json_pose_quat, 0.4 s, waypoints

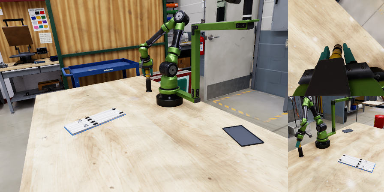R -6 -301 132, -25 -33 -91, -79 61 0, 45. Camera 621 1013 473, -38 -86 -33, -90 43 -8
{"arm": {"position": [-0.006, -0.301, 0.132], "rotation": [0.190, 0.431, -0.877, 0.093], "gripper": 0.045}}

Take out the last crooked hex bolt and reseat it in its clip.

{"arm": {"position": [-0.005, -0.301, 0.134], "rotation": [0.192, 0.431, -0.877, 0.093], "gripper": 0.052}}
